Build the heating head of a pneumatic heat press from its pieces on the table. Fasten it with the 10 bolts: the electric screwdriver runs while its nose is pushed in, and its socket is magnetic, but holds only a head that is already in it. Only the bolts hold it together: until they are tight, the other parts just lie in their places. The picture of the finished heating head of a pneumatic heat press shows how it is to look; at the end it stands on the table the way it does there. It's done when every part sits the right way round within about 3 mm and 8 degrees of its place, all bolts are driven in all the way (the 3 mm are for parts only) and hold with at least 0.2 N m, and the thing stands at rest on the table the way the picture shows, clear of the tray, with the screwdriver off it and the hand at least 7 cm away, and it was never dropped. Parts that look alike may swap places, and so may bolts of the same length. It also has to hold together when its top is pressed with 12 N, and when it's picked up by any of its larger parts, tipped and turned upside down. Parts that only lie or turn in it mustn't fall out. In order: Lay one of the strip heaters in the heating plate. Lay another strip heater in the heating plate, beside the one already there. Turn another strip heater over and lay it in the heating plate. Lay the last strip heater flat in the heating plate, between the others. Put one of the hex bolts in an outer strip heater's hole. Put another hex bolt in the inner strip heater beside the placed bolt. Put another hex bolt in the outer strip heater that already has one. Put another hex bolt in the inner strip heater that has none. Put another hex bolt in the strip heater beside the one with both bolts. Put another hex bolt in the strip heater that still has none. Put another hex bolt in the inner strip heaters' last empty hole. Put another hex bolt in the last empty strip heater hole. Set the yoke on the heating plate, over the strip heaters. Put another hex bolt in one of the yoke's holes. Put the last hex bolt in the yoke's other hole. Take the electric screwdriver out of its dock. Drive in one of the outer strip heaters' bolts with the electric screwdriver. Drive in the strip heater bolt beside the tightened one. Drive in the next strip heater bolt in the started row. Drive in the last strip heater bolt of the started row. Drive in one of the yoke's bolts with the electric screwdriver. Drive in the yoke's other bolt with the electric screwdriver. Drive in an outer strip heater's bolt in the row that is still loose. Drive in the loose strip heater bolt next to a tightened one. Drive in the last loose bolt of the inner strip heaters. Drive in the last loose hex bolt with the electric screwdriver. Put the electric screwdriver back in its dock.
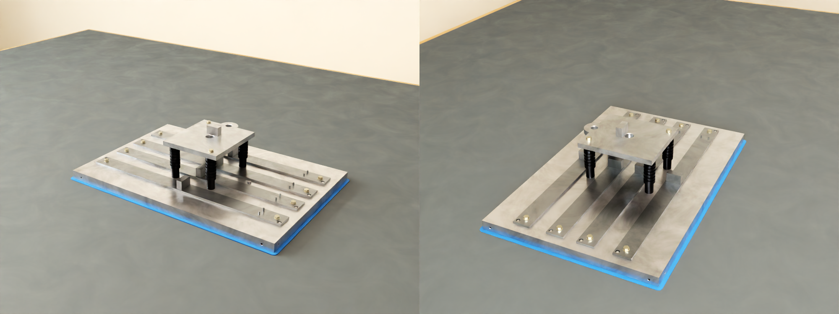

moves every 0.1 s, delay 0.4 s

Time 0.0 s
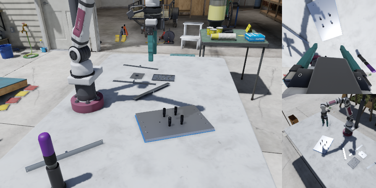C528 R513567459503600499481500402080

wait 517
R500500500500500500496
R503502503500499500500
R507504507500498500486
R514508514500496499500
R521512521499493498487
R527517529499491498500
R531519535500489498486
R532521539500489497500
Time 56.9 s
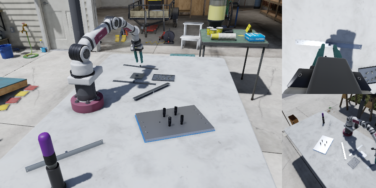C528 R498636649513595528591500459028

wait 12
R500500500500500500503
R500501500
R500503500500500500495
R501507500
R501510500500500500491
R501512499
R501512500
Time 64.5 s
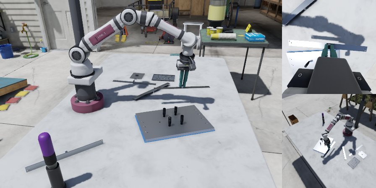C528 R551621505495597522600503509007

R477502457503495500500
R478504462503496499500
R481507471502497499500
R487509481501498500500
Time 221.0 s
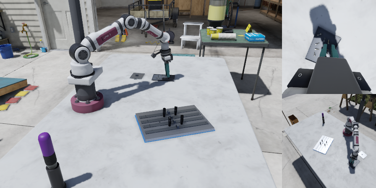C528 R544641586515599503520500402014

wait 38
R499501500500500500503
R499504501
R498507502
R499507501
R500506500500501500494
R501505500
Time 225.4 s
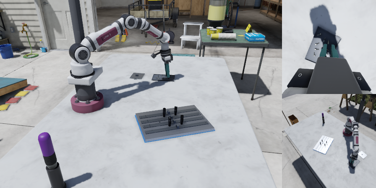C528 R544642586515599503519500402014

R501504501500500500500
R501503501
R502502500
hold
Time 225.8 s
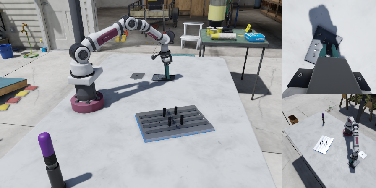C528 R544644586515599503519500402017

hold
R501501501
R500502501500500500489
hold
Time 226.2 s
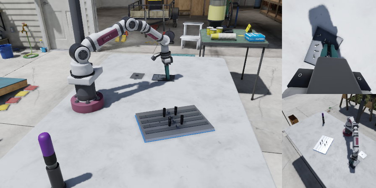C528 R544645587515599503519500402011

hold
R500503500
hold
hold
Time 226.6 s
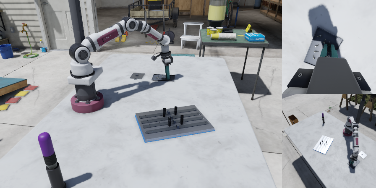C528 R545645587515599503519500402007

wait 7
R500500499
R500496498
R502488493499499499500
R505482486497497497500
R508479474495495496500
R510479464493493495500
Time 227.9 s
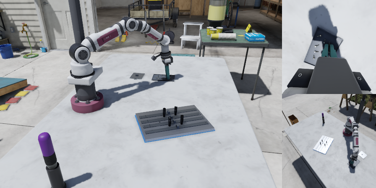C528 R545645586515599503519500402006

R513481454491492494500
R514484448489491494500
R513487445488490494500
R511489444486490495500
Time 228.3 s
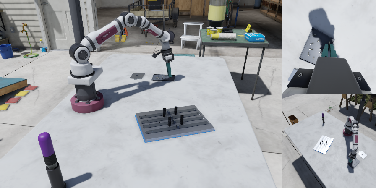C528 R547639581519598500523496403006

R508490444485491496500
R505491444484491497500
R503492443483491498500
R501493442482491499500
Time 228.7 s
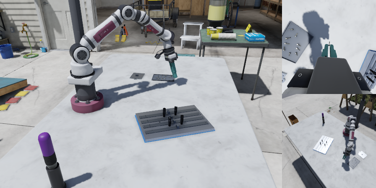C528 R553631558529595490536479409006

R497493441482491501500
R493494442481492502500
R490495443480492504500
R487495444480493506500
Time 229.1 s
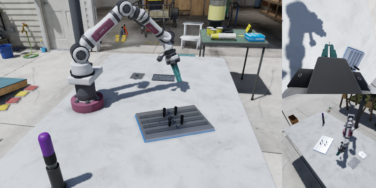C528 R555627535536590474547459422006

R484495444480494507500
R482496444480494508500
R479498445479494511500
R476499446479495513500
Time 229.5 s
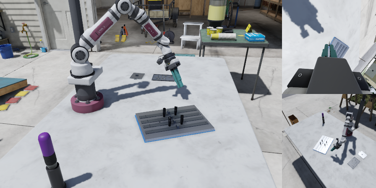C528 R552625512537582456558443441006

R474500447480496515500
R472500449480497516500
R469501451480498518500
R466503452481499520500
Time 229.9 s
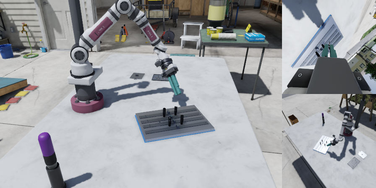C528 R545625490532572438570438464006

R463505454482500522500
R461506457483501523500
R459508461485502524500
R459510466486503525500
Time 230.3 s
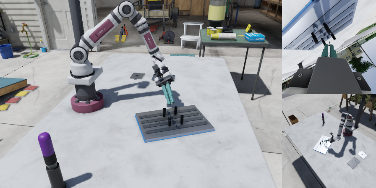C528 R533626469520559422585450484006

R464513473489503523500
R471515479492503518500
R481516486495503512500
R490515493497501507500
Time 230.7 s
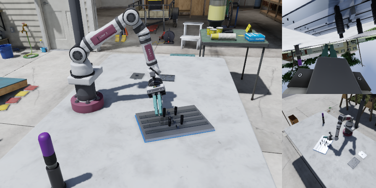C528 R517630451502543410597477491006

R496511497
R499507499500500501500
R500503499
hold
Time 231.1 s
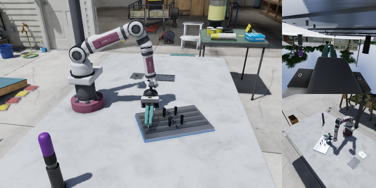C528 R507637443489532406599499489006

R500500500
hold
hold
hold
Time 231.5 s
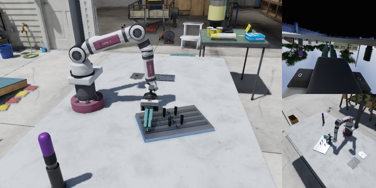C528 R506640442489531406599501489006

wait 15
R500502501
R501504501
R501504501
hold
R499502500
hold
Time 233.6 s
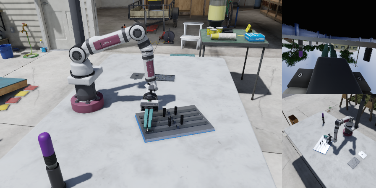C528 R506640443489532406599501489006

hold
R500501500
hold
hold
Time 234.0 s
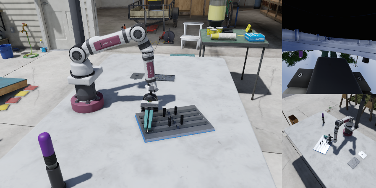C528 R506641443489532406599501489006

hold
hold
R500501499
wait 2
R500500500
R501501500
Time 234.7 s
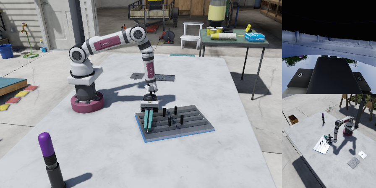C528 R506642443489532406599501489006

hold
hold
R500500499
hold
hold
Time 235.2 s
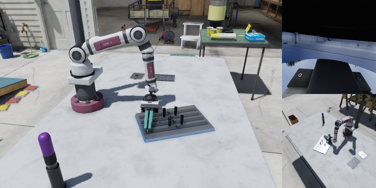C528 R506642443489532406599501489006

R500501500
hold
hold
hold
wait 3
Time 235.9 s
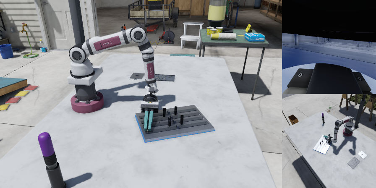C528 R506642443489532406599501489006

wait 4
R500501500
R500502500
R500502500
R500502500500500500514
R500501500500500500508
hold
hold
hold
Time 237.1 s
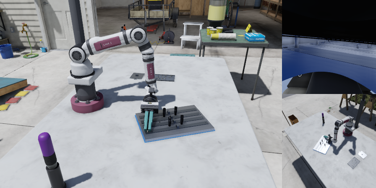C528 R506643443489532406599501489006

hold
hold
hold
hold
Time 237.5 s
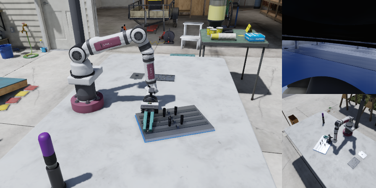C528 R506643443489531406599501489014

hold
hold
hold
hold
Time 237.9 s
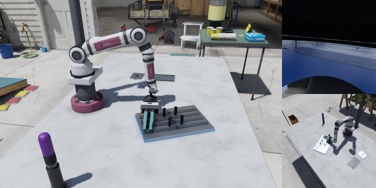C528 R506643443489532406599501489014

hold
hold
hold
hold
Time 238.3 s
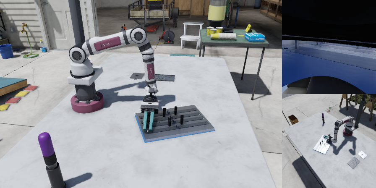C528 R506643443489532406599501489014

hold
hold
hold
hold
